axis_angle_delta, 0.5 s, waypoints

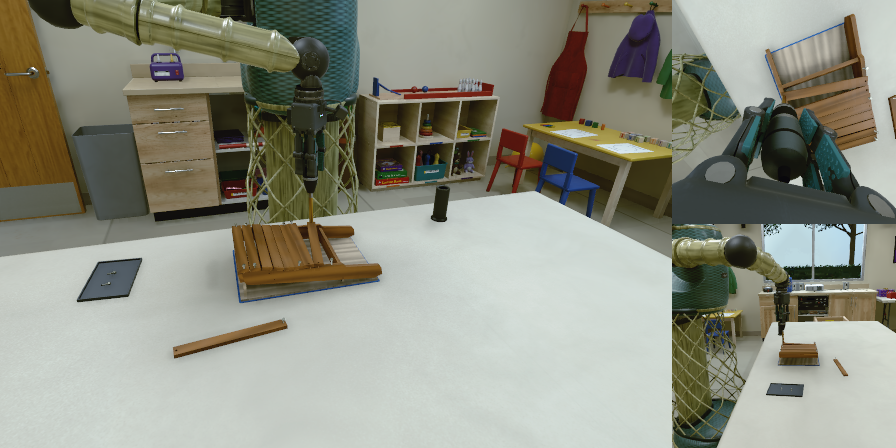R 541 19 212, 0 0 -100, 91 -42 0, 35. Base. Camera 1463 4 517, -89 8 -45, 8 100 2

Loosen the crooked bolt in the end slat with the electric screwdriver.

position: 0.0 0.0 0.1; rotation: -0.46 -0.32 -0.83 0.1; gripper: 2.5
base: 0.0 0.0 0.0
